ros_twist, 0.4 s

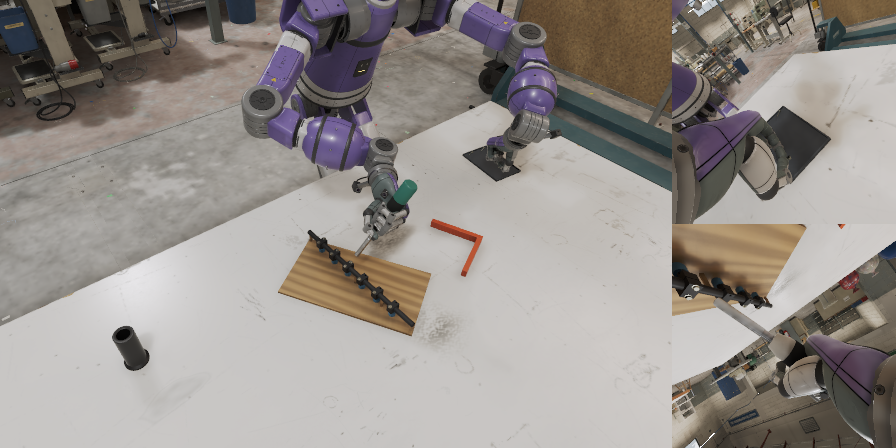R 634 -394 961, 40 -89 21, 87 31 -37, 0, tips 35 64 103, 20 37 68, 5 37 67, -9 35 61. L 494 171 790, 7 2 -100, 94 -33 6, 0, tips 18 -41 106, 19 -53 108, 7 -45 63, -10 -43 56. Base. Camera 1149 -800 1596, -61 39 -69, 53 85 1

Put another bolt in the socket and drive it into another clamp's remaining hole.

right_twist: {linear: {x: 0.024, y: 0.073, z: -0.031}, angular: {x: 0.21, y: 0.23, z: 0.17}}
right_gripper: {position: 0.000}
right_thumb: {thumb_x: 0.000, thumb_y: 0.000, thumb_z: 0.000}
right_index: {index_x: -0.001, index_y: 0.002, index_z: 0.000}
right_middle: {middle_x: 0.000, middle_y: 0.000, middle_z: 0.000}
right_ring: {ring_x: 0.000, ring_y: 0.000, ring_z: 0.000}
left_twist: {linear: {x: 0.043, y: -0.026, z: 0.003}, angular: {x: 0.01, y: -0.35, z: -0.43}}
left_gripper: {position: 0.000}
left_thumb: {thumb_x: 0.000, thumb_y: 0.000, thumb_z: 0.000}
left_index: {index_x: 0.000, index_y: 0.000, index_z: 0.000}
left_middle: {middle_x: 0.000, middle_y: 0.000, middle_z: 0.000}
left_ring: {ring_x: 0.000, ring_y: 0.000, ring_z: 0.000}
cmd_vel: {linear: {x: 0.000, y: 0.000}, angular: {z: 0.000}}
